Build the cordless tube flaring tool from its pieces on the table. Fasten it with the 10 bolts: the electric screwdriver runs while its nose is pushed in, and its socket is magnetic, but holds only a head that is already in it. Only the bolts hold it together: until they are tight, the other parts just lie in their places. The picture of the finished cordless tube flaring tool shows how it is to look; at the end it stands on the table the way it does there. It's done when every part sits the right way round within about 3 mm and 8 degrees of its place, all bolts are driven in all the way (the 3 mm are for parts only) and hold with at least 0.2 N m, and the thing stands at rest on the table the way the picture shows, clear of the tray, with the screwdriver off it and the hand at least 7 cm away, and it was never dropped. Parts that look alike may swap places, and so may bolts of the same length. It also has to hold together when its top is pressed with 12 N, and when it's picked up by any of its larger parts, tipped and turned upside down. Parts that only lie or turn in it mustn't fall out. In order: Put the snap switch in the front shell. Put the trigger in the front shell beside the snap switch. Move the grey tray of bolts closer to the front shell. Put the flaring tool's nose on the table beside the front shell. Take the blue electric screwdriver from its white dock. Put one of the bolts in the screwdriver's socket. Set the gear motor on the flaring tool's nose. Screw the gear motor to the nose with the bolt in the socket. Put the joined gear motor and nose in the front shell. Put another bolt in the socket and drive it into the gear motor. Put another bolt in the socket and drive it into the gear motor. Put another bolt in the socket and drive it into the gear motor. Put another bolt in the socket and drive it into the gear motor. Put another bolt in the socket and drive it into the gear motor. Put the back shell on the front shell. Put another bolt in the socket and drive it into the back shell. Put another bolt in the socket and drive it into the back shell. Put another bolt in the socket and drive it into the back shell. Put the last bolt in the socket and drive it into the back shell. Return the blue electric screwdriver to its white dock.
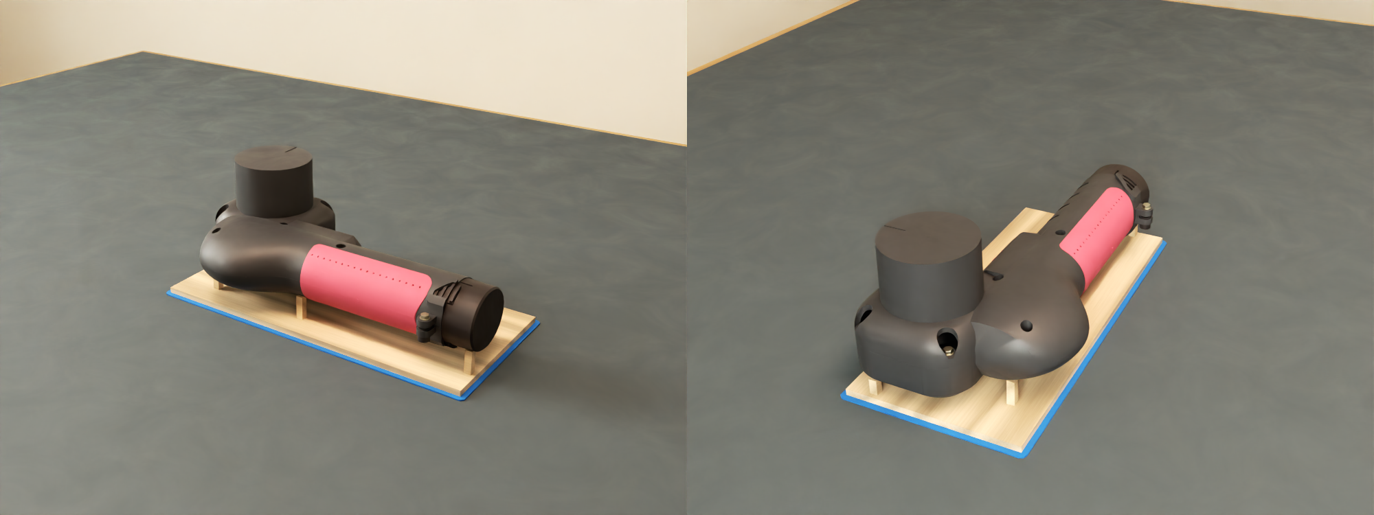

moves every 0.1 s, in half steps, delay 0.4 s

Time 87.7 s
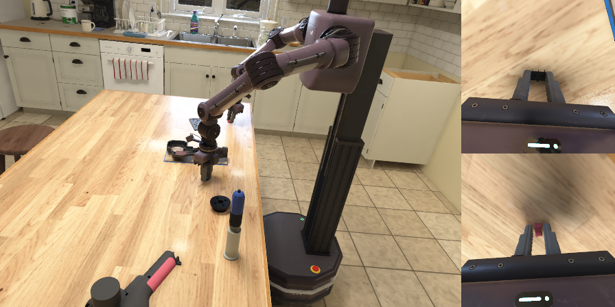C529 R516680668487598515565519427018e572566695 L492681518501600500559500581024e530559482

hold
hold
hold
hold
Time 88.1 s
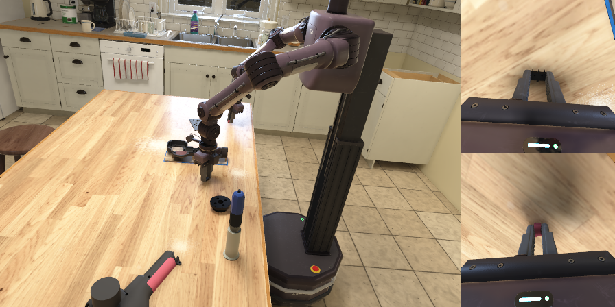C529 R516680668487598515565520427011e573566695 L492681518501600500559500581024e530559482

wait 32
L502498500
R502484500 L502486500
R502466500 L502470500500498500500
R504458499 L496456513500478500500
R504460499 L491450530500454500500
R502474500 L486458549500432500500
L482472560500416500500
L479480565500408500500
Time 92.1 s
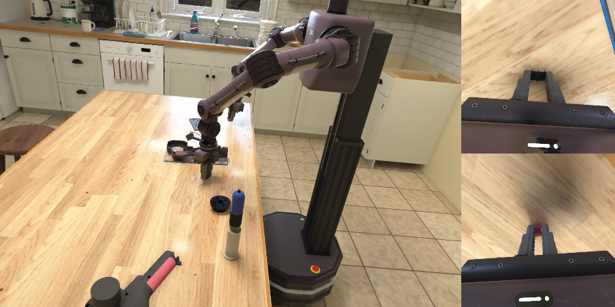C529 R516677668486598515565520427011e574565696 L491678518501600500558500581024e531557480

L479480565500406500500
R502498500 L479480565498406500500e483518554
L481480564498404500500
L481478564500404502500
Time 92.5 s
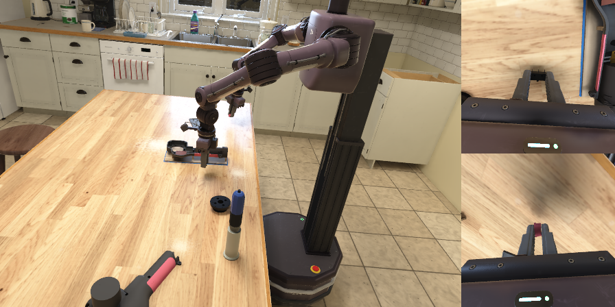C529 R516672668486598515565520427011e575562697 L488669528500600500513500599024e529557483

L481478564500406502500
L479478565500406500500
L479480563500406500500
L485498551500422500500
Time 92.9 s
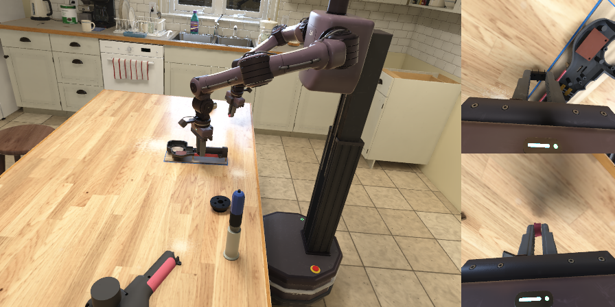C529 R516672668487598515565520427011e575563697 L483665543500600500444500583024e526562494

L491522538500444502500
L495530519500468502500
L499530504
L502520498
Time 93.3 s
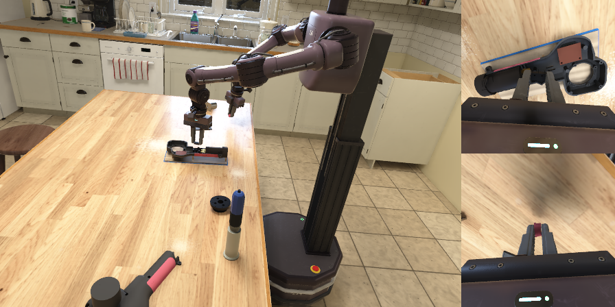C529 R516672668486598515565520427011e575563697 L478661556500600500405500533024e524566507

hold
hold
hold
L502498498
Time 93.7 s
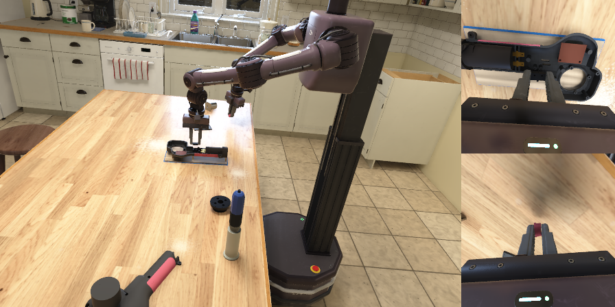C529 R516672668487598515565520427011e575563697 L476667563500600500400500497024e525570515

hold
hold
hold
L504498497500498500500
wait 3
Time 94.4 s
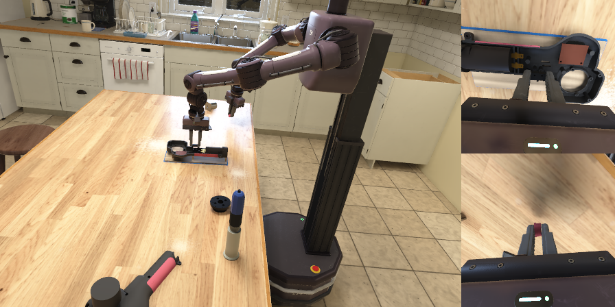C529 R516672668487598515565520427011e575563697 L476668563499600500400499497024e526571516

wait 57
L502504500500502502500
L502512500499502504500
hold
L502502498500500502500
L503500495
